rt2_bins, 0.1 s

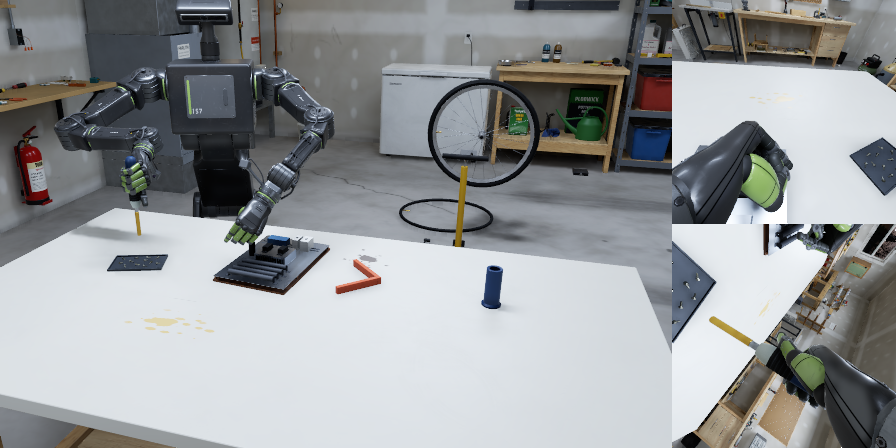R 604 -196 988, 67 -68 -30, 67 73 -16, 0, tips 64 97 77, 21 38 82, 6 36 76, -11 36 74, -28 42 73. L 638 95 857, -17 -61 -77, -98 15 10, 0, tips 21 -44 80, 17 -47 124, 6 -44 74, -10 -40 66, -22 -38 60. Base. Camera 2140 283 1476, -93 7 -36, 7 100 0

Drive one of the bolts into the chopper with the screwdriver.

0 128 129 127 128 128 130 254 128 128 128 128 128 128 128 128 128 128 128 128 128 128 128 128 128 128 128 128 128 255 128 128 128 128 128 128 128 128 128 128 128 128 128 128 128 128 128 128
